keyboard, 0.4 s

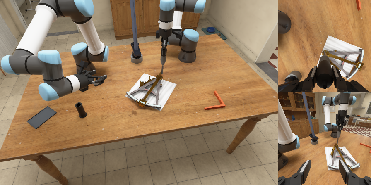R -229 577 689, 53 35 77, 82 -1 -57, 68. L 138 598 945, 1 100 0, -14 0 -99, 37. Camera 1625, -2 72 69, 100 3 0

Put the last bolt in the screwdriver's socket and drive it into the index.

L> a3 f5 w2 x10
